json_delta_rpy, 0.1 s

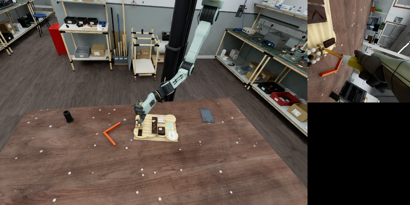R -8 -757 950, -83 -41 -38, 47 -88 -8, 0, tips 80 114 95, 28 40 85, 7 38 70, -16 37 60. Base. Camera 407 -1215 1592, -37 64 -68, 82 57 9

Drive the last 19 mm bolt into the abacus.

{"arm": {"position": {"x": 0.5, "y": 1.4, "z": -0.8}}}
